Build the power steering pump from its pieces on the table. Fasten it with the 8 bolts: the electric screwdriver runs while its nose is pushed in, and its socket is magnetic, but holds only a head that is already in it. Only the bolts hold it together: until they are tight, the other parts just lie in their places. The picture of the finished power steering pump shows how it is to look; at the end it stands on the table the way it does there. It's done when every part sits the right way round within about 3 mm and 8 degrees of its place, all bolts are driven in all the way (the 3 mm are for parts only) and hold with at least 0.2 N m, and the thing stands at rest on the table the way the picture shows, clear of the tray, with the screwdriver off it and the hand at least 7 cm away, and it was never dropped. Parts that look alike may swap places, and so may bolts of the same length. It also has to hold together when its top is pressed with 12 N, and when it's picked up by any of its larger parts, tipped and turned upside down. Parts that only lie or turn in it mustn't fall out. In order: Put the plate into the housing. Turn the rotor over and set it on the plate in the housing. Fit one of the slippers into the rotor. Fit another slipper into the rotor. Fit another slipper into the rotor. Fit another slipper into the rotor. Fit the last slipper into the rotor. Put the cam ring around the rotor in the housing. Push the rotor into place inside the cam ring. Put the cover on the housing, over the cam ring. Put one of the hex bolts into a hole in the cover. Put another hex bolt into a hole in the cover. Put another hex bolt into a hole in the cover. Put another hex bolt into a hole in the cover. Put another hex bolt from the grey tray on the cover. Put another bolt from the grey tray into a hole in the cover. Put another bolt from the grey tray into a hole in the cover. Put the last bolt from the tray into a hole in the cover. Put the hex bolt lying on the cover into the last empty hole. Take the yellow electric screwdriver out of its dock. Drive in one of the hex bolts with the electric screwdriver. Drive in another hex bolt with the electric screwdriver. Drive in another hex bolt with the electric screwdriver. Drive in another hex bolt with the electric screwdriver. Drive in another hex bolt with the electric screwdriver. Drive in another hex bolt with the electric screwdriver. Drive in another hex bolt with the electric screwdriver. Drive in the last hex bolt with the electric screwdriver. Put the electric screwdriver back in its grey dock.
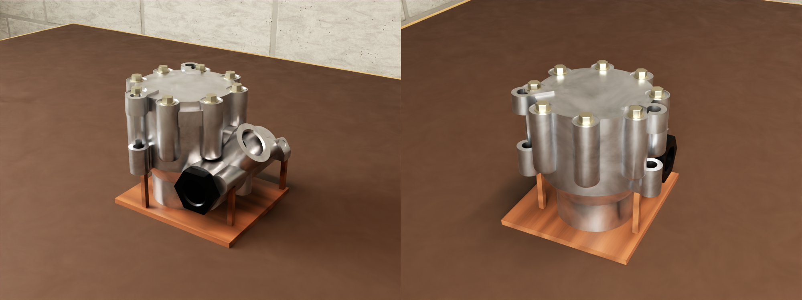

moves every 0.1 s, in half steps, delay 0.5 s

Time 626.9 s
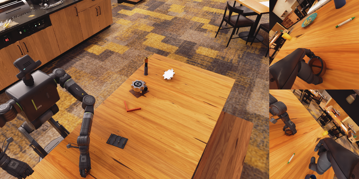C542 R347767379500600500598500478011t517529607i517565608m506544574r490540566l479539560e251742397 L407836418500600501494499600075t515499625i524409625m506409625r490460566l479461560e407773520

Lt501482500i499510500m500509499l501500497
Lr500500497
Lt501482499i499512500m500511499r500500497l501499498
Ll500500498
Lr500500497l500500498
Li499511500l500500498
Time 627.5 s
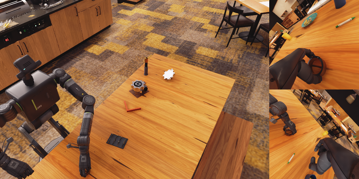C542 R347767379500600500598500478011t517529607i517565608m506544574r490540566l479539560e251742397 L407836418500600501494499600069t515495624i524411625m506411625r490460564l479461557e407773520

Lm500510499r500499497l500499498
Ll500499498
Lr500499498l500499498
Lr500499498
Ll500499499
Lr500499499
Lr500499499
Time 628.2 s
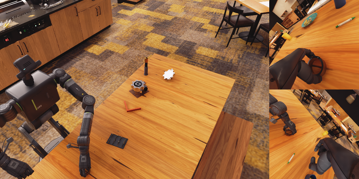C542 R347767379500600500598500478011t517529607i517565608m506544574r490540566l479539560e251742397 L407836418500600501494499600069t515495624i524412625m506412625r490459558l479459553e407773520

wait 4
L500494504
L500492504
L500484502
L498474500t501481500
L498464500
L498458502
L498448502i499510500m500509499
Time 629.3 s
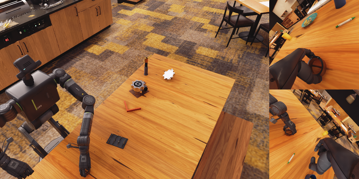C542 R347767379500600500598500478011t517529607i517565608m506544574r490540566l479539560e251742397 L407836419500600501494499600069t515496624i524412625m506412625r490457556l478458551e407773520

L498444502
L498458502
hold
hold
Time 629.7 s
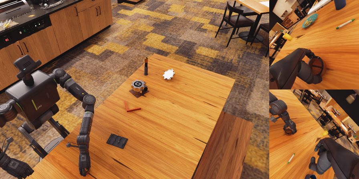C542 R347767379500600500598500478011t517529607i517565608m506544574r490540566l479539560e251742397 L407832418500600501494499600069t515496625i524413625m506413625r490457556l478458551e409771520

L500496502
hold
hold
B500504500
